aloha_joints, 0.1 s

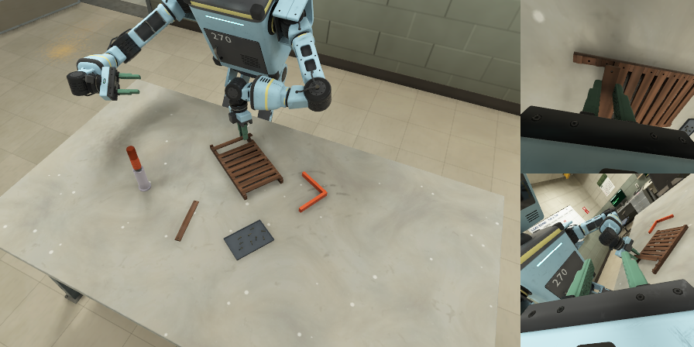R joints 84 28 -40 57 141 -102 131, 546 -158 305, -42 91 -1, 78 36 -50, 46. L joints 90 42 -91 125 -123 96 -131, 387 191 57, 13 18 -97, 55 80 22, 20. Torso joints 429. Base. Camera 1352 734 1118, -58 -28 -76, -44 90 0
[1.566, 0.738, -1.584, 2.182, -2.148, 1.678, -2.288, 0.18, 1.468, 0.494, -0.707, 0.987, 2.462, -1.779, 2.279, 0.42, 0.429, 0.000, 0.000, 0.000]

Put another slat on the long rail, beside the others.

[1.564, 0.737, -1.586, 2.178, -2.151, 1.675, -2.290, 0.00, 1.468, 0.493, -0.707, 0.988, 2.461, -1.779, 2.278, 0.42, 0.429, 0.000, 0.000, 0.000]
